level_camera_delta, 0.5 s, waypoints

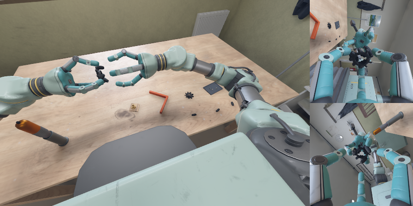R -138 251 309, -94 0 -33, 29 43 -85, 84, tips 0 -50 147, 44 25 147, -44 25 146. L -190 252 290, 95 1 32, -19 -81 56, 59, tips 0 37 146, 33 -18 146, -33 -18 147. Base. Camera 1331, 0 82 57, 100 0 0

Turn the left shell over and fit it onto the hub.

R493500498500500500501t500499500i500500500m500500500 L500500500500500500486t500490498i487507496m513507496 B500499500
